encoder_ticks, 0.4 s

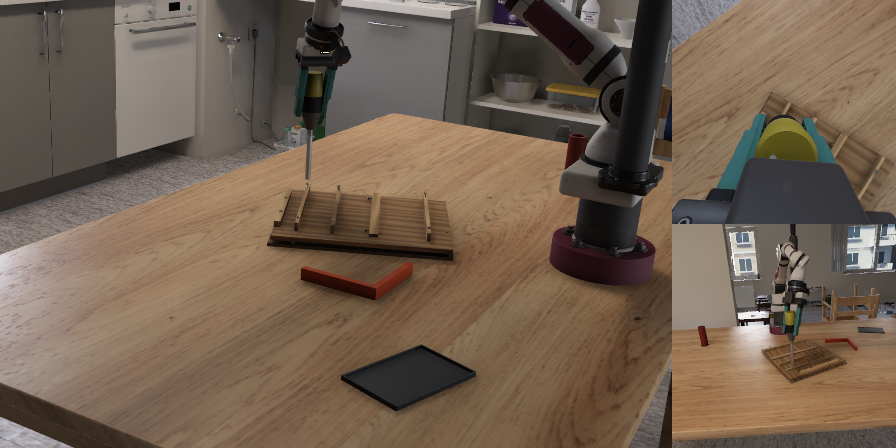R joints -9 47 59 -35 74 33, 568 31 188, 23 -19 -96, -64 -77 0, 38. Camera -309 1556 567, 44 -84 -32, -87 -49 6
1950,2586,2722,1650,2885,2423,38

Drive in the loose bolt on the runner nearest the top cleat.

1950,2589,2734,1655,2868,2433,28
